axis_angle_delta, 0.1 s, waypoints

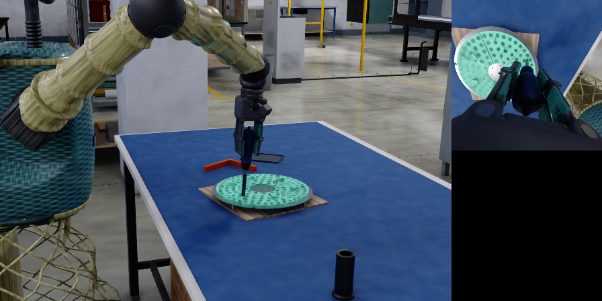R 643 -154 188, -7 0 -100, -99 -15 7, 34. Base. Camera 370 -1765 646, 12 95 -27, 99 -13 0

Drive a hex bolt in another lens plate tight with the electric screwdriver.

position: 0.5 -0.1 -0.4; rotation: -0.35 0.94 -0.01 1.4; gripper: 2.4
base: 0.0 0.0 -0.1
